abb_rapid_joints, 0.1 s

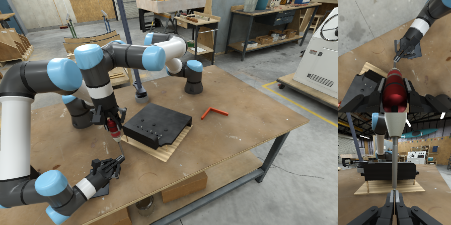R joints -17 45 87 47 48 3, 551 -263 88, -50 86 -6, 86 50 0, 2. L joints 44 49 29 79 90 19, 542 -241 286, 0 -1 -100, -43 -90 1, 37. Camera 1076 -218 724, -72 29 -63, 41 91 -5
T_ROB_R: MoveAbsJ [-17.4,44.8,87.4,47.1,47.7,3.4], vmax, fine, tool0;
T_ROB_R: g_MoveTo 1.6;
T_ROB_L: MoveAbsJ [44.4,48.7,29.2,78.8,89.8,19.1], vmax, fine, tool0;
T_ROB_L: g_MoveTo 37.0;

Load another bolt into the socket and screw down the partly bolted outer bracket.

T_ROB_R: MoveAbsJ [-17.5,41.4,89.1,53.6,48.5,8.9], vmax, fine, tool0;
T_ROB_R: g_MoveTo 0.0;
T_ROB_L: MoveAbsJ [44.4,48.7,29.1,78.7,89.8,19.1], vmax, fine, tool0;
T_ROB_L: g_MoveTo 27.1;
